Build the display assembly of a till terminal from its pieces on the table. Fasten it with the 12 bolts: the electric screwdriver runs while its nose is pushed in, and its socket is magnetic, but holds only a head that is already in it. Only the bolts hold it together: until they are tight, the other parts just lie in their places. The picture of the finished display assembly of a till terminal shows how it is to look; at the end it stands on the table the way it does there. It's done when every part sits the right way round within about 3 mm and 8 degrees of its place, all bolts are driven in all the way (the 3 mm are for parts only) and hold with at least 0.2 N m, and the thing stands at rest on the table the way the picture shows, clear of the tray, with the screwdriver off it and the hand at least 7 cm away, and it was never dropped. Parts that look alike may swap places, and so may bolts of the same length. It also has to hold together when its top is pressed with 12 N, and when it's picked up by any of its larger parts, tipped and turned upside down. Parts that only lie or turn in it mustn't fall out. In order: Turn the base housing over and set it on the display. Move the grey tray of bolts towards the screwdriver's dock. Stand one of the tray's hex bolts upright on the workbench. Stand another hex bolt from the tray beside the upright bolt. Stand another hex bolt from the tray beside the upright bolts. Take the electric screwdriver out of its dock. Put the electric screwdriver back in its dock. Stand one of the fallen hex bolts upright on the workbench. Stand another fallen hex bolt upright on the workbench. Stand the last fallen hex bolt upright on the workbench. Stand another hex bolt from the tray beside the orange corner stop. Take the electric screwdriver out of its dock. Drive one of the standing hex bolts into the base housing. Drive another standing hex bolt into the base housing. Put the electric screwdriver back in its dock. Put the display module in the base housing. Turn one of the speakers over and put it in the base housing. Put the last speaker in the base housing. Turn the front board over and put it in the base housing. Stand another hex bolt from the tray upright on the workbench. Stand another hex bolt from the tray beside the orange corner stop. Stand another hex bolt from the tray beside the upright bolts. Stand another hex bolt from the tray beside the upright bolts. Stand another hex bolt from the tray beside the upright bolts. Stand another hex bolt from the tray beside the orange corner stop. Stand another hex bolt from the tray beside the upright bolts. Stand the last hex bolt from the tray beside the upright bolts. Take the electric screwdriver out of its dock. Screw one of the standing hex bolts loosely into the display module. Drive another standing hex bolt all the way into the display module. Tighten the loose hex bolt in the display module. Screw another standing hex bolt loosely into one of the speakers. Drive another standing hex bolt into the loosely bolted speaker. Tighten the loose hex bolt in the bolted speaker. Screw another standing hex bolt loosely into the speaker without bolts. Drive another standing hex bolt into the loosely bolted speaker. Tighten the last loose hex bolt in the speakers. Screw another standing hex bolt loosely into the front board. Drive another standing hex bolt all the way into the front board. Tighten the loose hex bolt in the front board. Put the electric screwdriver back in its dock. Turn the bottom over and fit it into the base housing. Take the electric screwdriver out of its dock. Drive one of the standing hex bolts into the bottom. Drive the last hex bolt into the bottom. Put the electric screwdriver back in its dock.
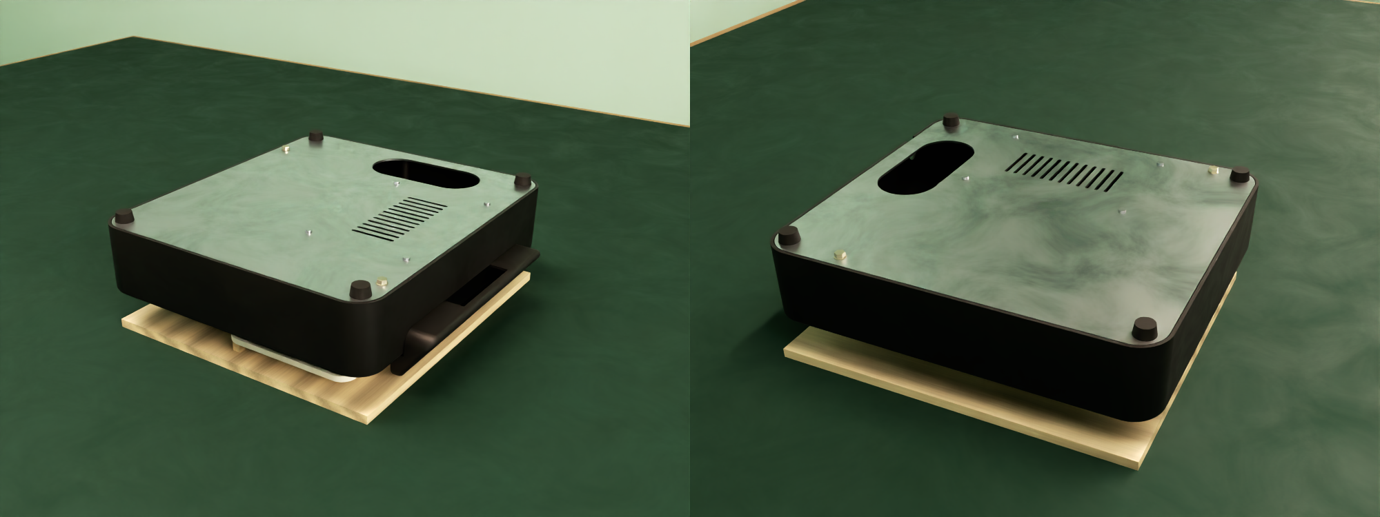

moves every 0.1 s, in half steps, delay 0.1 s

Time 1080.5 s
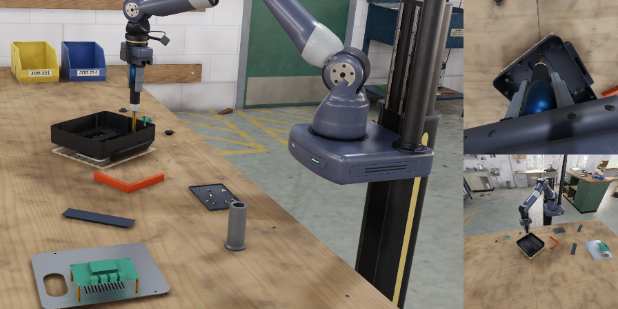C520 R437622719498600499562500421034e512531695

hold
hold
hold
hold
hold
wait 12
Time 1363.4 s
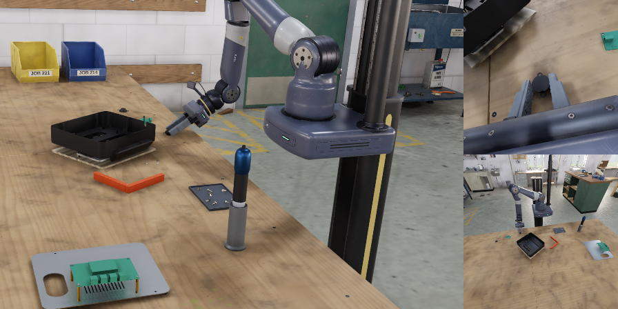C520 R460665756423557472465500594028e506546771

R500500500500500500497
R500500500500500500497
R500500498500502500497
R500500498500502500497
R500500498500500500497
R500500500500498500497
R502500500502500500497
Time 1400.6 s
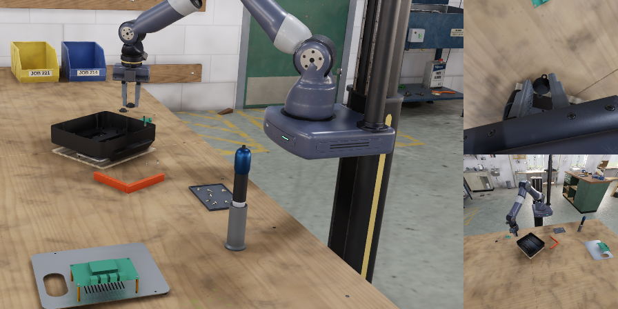C520 R429644748500600500600500502027e494533734

R486496398498504500500
R489500396498504500500
R491502394500504500500
R493500396500504500500
R493498396498504500500
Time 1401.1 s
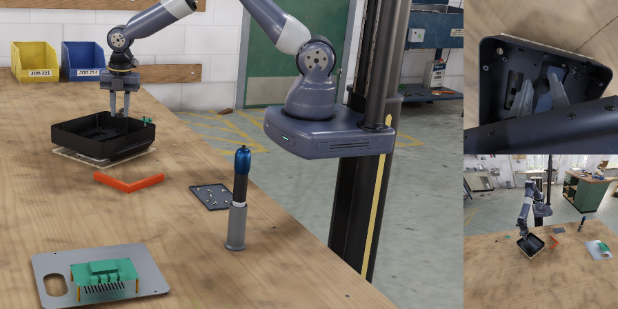C520 R425644719500600501600500498027e492533718

R491496394498504500500
R491498396500504500500
R490500398500504500500
R492502406498504500500
R494502416498504500500
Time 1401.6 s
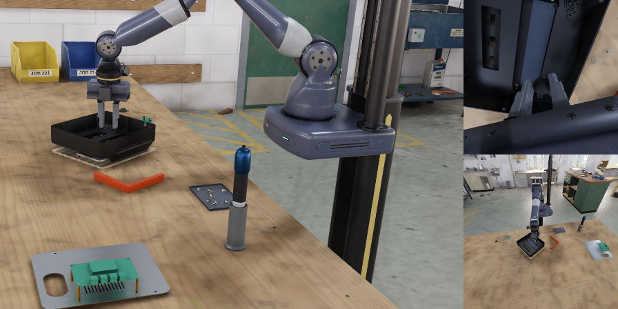C520 R422644690501600500600499494027e490536703

R497502440
R499502464
R500502484
hold
hold
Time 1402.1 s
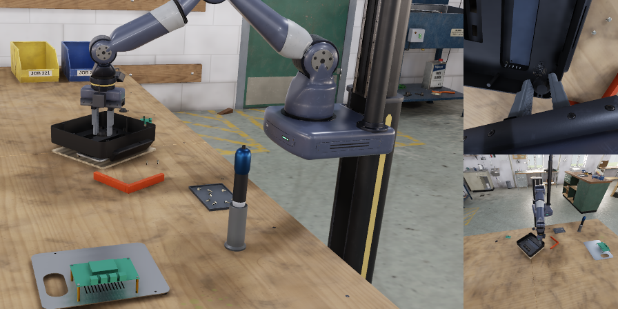C520 R421645678501600500600499492027e489540696

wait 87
R500500500
R500508502
R500518502
R500528504500500502500
R500532504
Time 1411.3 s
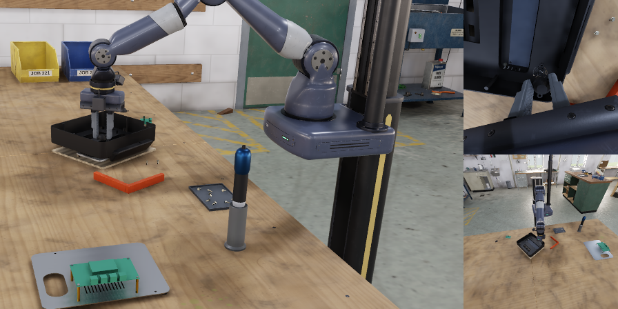C520 R421648679501600500600499492027e489541695

R500536504
R500532502
R502522502
R502514502
hold
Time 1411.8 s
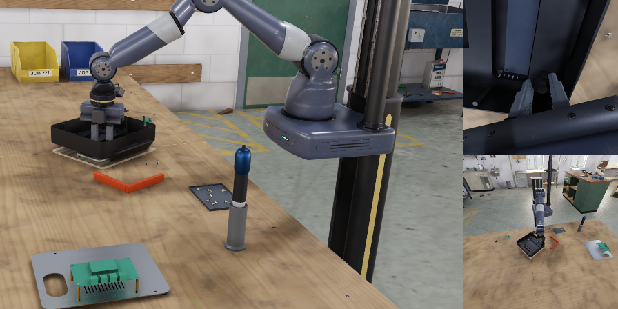C520 R421657679500600500600500492027e486546695

hold
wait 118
R500500498
hold
hold
hold
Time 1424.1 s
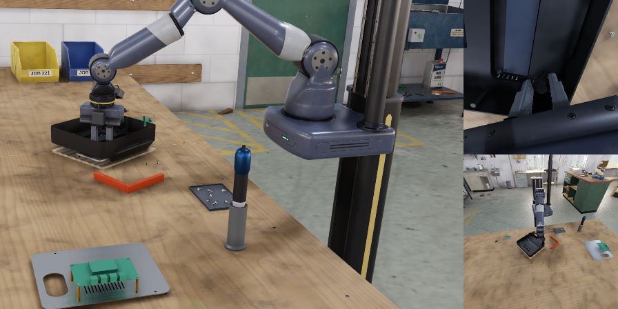C520 R421657679500600500600500492027e486547695

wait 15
R502498502
hold
hold
R502500502
hold
hold
hold
hold
hold
hold
hold
hold
hold
hold
R500500500
R500502500
R502504502
R502502502
hold
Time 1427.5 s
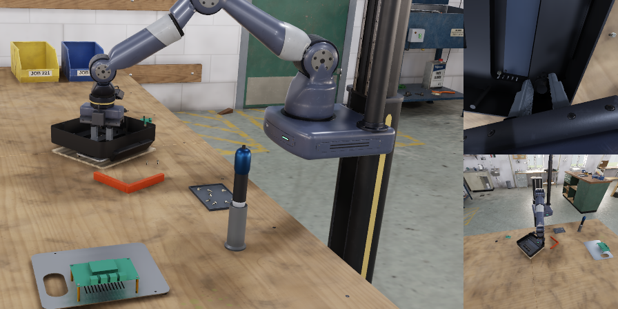C520 R421658679500600500600500492027e486547695

R502502502500500500500
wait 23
R502498502
hold
R504496502
hold
R502500502
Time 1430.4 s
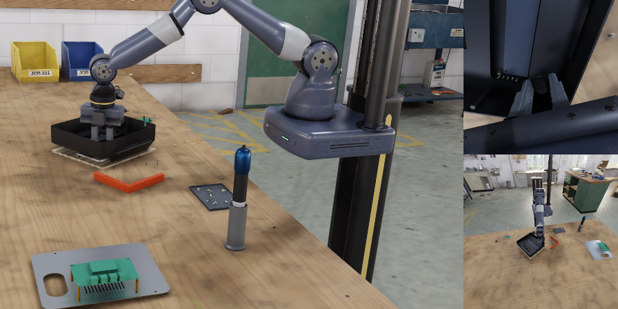C520 R421658679500600500600500492027e486547695

R500504502
hold
hold
hold
R502502500
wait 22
R502500500
R502498500
R502496500
R500496500
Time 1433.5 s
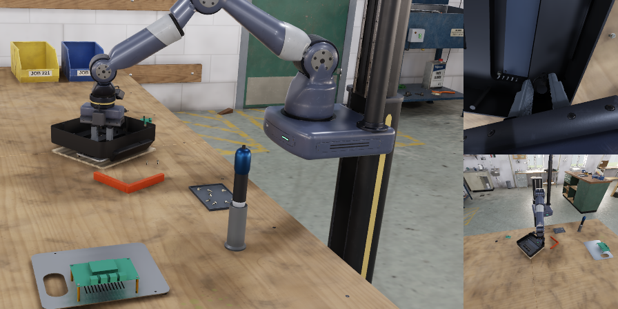C520 R421658679500600500600500492027e486547695

R500498500
R502502500
R502502500
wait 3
R502502502
hold
hold
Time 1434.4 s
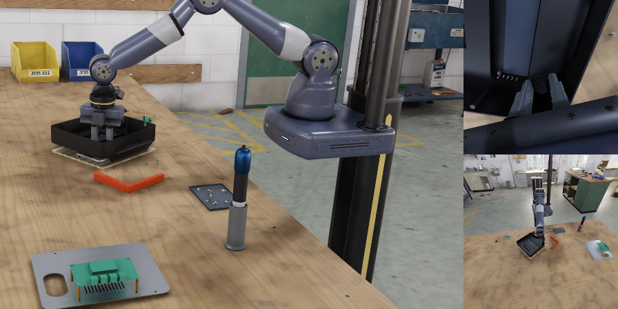C520 R421658679500600499600500492027e486547695

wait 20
R502500502
R502496502
hold
hold
R502500500
R500504500
hold
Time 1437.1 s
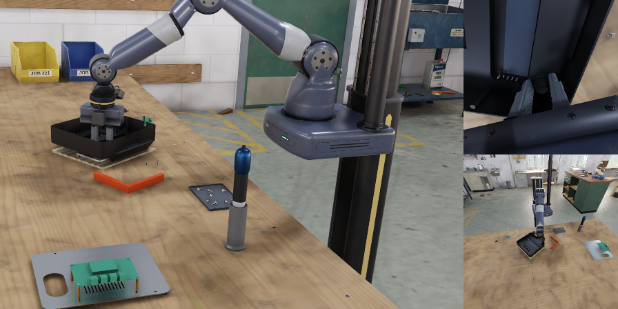C520 R421658679500600500600500492027e486547695

hold
hold
R502502502
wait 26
R502498500
R502496500
R502496502
hold
R502502502
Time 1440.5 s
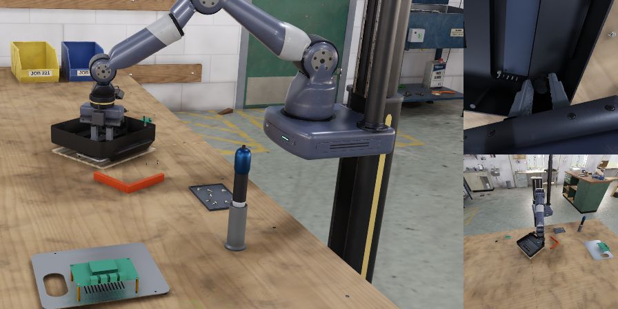C520 R421658679500600500600500492027e486547695

R502504502
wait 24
R502500502
R502498502
R502496500
R502494500
hold
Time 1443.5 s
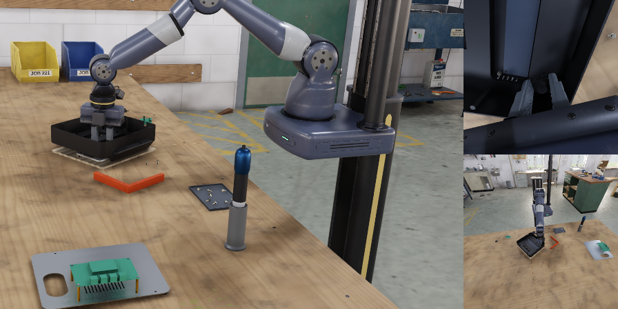C520 R421658679500600500600500492027e486547695

R502500502
R502504502
hold
hold
hold
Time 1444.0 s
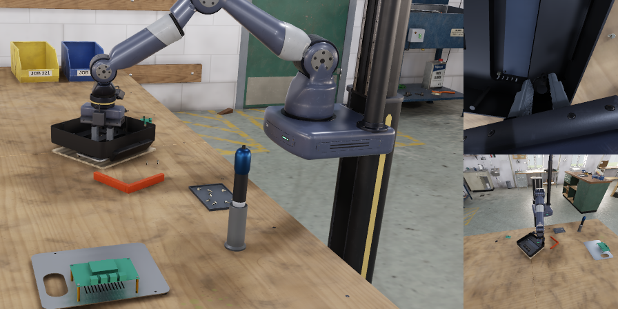C520 R421658679500600500600500492027e486547695

hold
hold
hold
hold
hold
hold
hold
hold
hold
hold
hold
hold
hold
hold
R502500502
R502504502
R502506502
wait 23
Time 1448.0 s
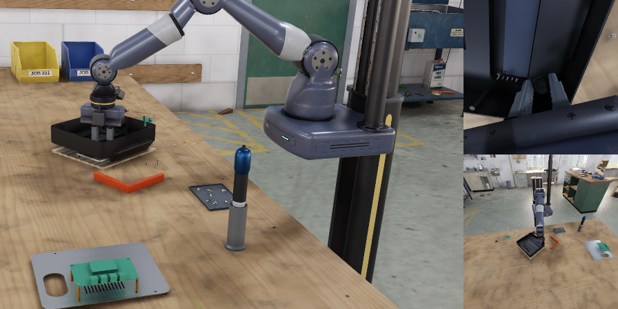C520 R421658679500600499600500492027e486547695

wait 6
R502502502
R500496502
R500494502
hold
R500498500
R500502500
R500504500
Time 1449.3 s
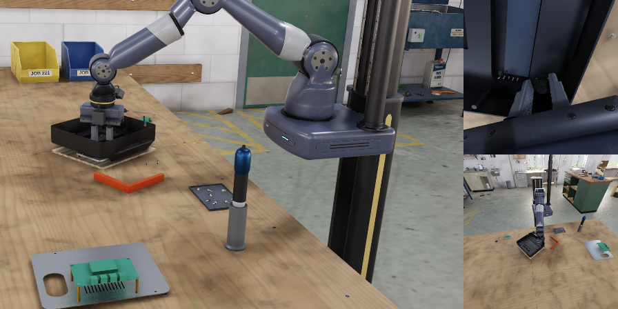C520 R421658679500600500600500492027e486547695

hold
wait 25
R502496500
R502494500
hold
R502498500
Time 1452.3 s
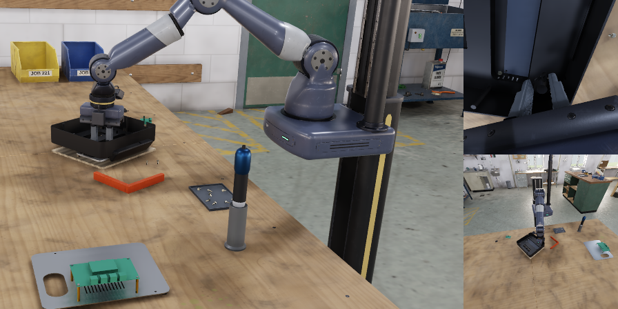C520 R421658679500600500600500492027e486547695

R502502500
R502504500
R502502500
hold
hold
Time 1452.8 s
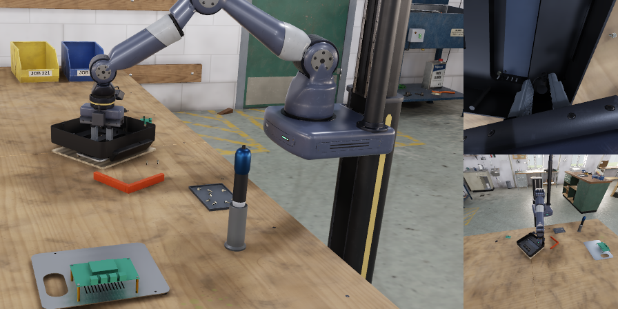C520 R421658679500600500600500492027e485547695

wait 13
R502498500500500500515
R502498500500500500504
hold
hold
hold
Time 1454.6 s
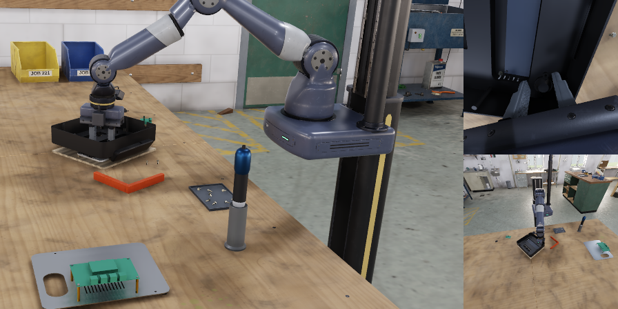C520 R421658679500600500600500492033e486547695

hold
hold
hold
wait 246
R502496500
R502490500
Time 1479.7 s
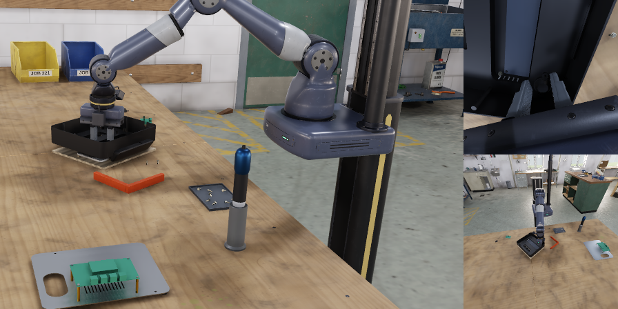C520 R421658679500600500600500492031e486547695

R500480500
R500470500
R500454498
R502440498
R504434498
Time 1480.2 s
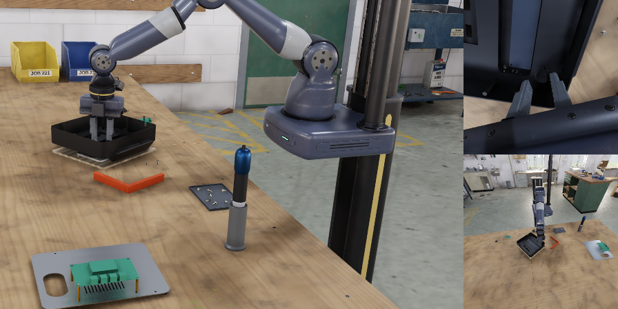C520 R421650679500600500600500492031e487543695

R504434500
R502446502
R502462502
R502478502
hold
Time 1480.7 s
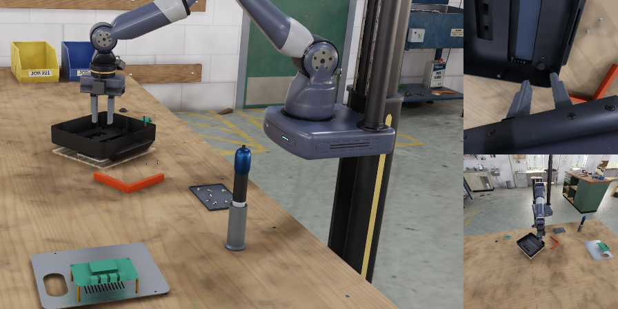C520 R421636679500600500600500492031e492535696

hold
hold
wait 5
B500496500
B500488500
B500479501
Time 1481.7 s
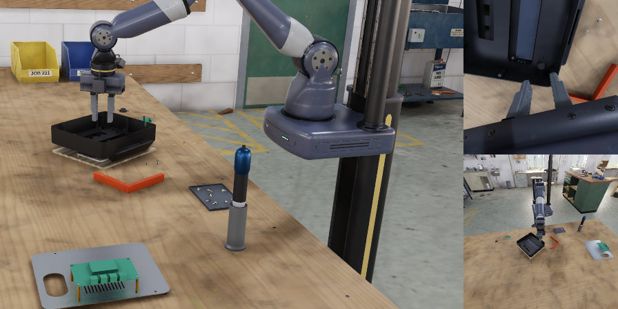C520 R421635679500600500600500492031e492535697

B500469501
B500461501
B500453501
B501447501
B501441501
